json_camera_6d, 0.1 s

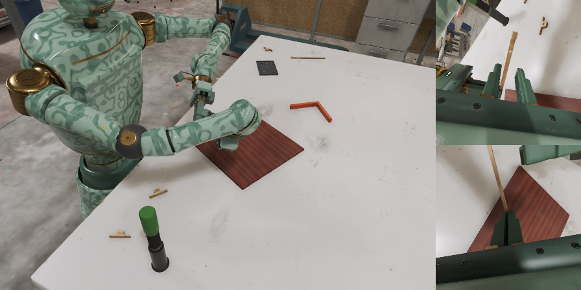R 5 -17 983, -29 26 92, 10 -95 30, 3. L -67 -72 986, -9 95 -29, -29 26 92, 24. Base. Camera 792, 0 -74 -68
{"right": {"position": [0.005, -0.017, 0.983], "rotation": [-0.952, -0.176, -0.250, 0.097, -0.950, 0.297], "gripper": 0.003}, "left": {"position": [-0.067, -0.072, 0.986], "rotation": [-0.954, -0.170, -0.247, -0.285, 0.256, 0.924], "gripper": 0.024}, "base": [0.000, 0.000, 0.000]}

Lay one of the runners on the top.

{"right": {"position": [0.006, -0.017, 0.983], "rotation": [-0.952, -0.176, -0.250, 0.097, -0.950, 0.297], "gripper": 0.000}, "left": {"position": [-0.067, -0.068, 0.985], "rotation": [-0.954, -0.170, -0.247, -0.285, 0.255, 0.924], "gripper": 0.024}, "base": [0.000, 0.000, 0.000]}
